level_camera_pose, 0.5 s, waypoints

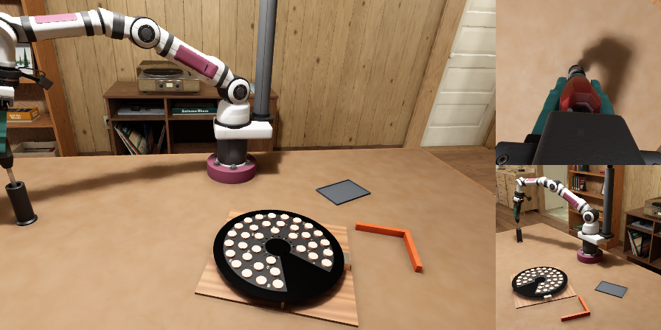R -549 304 651, -21 97 -15, -62 -1 79, 32. Camera 520, 2 46 89, 100 -4 0
R363576413479597485438499579032

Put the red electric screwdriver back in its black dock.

R363589413479597485438499579020
